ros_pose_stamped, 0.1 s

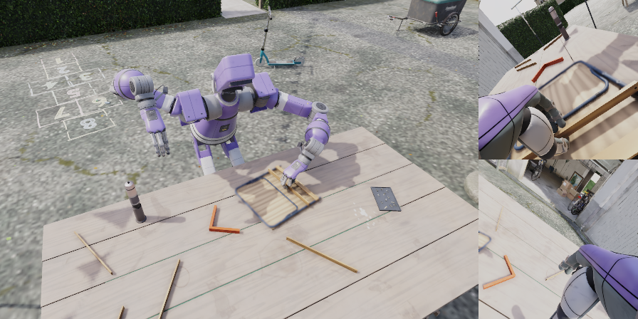R 369 -383 381, 0 0 -100, 100 0 0, 96, tips 15 -12 123, 21 106 124, 4 106 125, -13 107 122. L 479 142 35, 1 -10 -100, -17 98 -10, 16, tips 15 -31 124, 23 -63 125, 6 -63 125, -10 -41 63. Base. Camera 1318 -495 1063, -70 32 -64, 42 91 -1
right_pose: {position: {x: 0.3692, y: -0.3831, z: 0.3809}, orientation: {x: 0.707, y: 0.707, z: 0.000, w: 0.001}}
right_gripper: {position: 0.0960}
right_thumb: {thumb_x: 0.0150, thumb_y: -0.0120, thumb_z: 0.1231}
right_index: {index_x: 0.0211, index_y: 0.1056, index_z: 0.1242}
right_middle: {middle_x: 0.0040, middle_y: 0.1062, middle_z: 0.1253}
right_ring: {ring_x: -0.0125, ring_y: 0.1067, ring_z: 0.1216}
left_pose: {position: {x: 0.4795, y: 0.1420, z: 0.0354}, orientation: {x: -0.086, y: 0.995, z: -0.049, w: 0.003}}
left_gripper: {position: 0.0165}
left_thumb: {thumb_x: 0.0154, thumb_y: -0.0314, thumb_z: 0.1243}
left_index: {index_x: 0.0235, index_y: -0.0629, index_z: 0.1250}
left_middle: {middle_x: 0.0065, middle_y: -0.0630, middle_z: 0.1249}
left_ring: {ring_x: -0.0100, ring_y: -0.0412, ring_z: 0.0634}
base: {forward: 0.0000, left: 0.0000, turn_left: 0.000}

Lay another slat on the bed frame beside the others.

right_pose: {position: {x: 0.3692, y: -0.3832, z: 0.3809}, orientation: {x: 0.707, y: 0.707, z: 0.000, w: 0.001}}
left_pose: {position: {x: 0.4794, y: 0.1425, z: 0.0403}, orientation: {x: -0.086, y: 0.995, z: -0.049, w: 0.003}}
left_gripper: {position: 0.0177}
left_thumb: {thumb_x: 0.0155, thumb_y: -0.0311, thumb_z: 0.1244}
left_index: {index_x: 0.0234, index_y: -0.0630, index_z: 0.1250}
left_middle: {middle_x: 0.0065, middle_y: -0.0624, middle_z: 0.1248}
left_ring: {ring_x: -0.0101, ring_y: -0.0410, ring_z: 0.0651}
